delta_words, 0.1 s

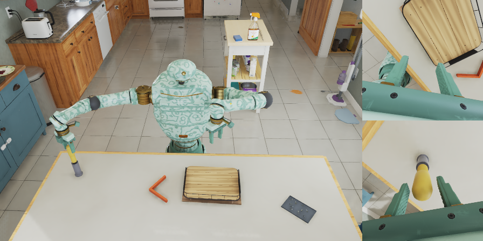R -673 1095 1214, 0 100 1, 83 1 -55, 52. L 147 1034 1195, 0 100 0, -77 0 -64, 53. Base. Camera 1305, -2 60 80, 100 4 0

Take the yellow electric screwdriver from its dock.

R left 1 down 22 tipaway 0 close 3 L right 0 tipaway 0 B500500500
